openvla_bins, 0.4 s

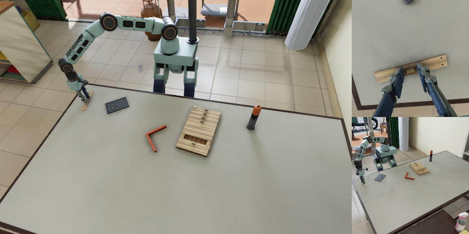R -615 -130 1408, 7 60 80, -7 80 -60, 34. Base. Camera 1025, -8 -60 -80

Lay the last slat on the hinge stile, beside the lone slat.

128 128 129 128 128 128 19 128 128 128
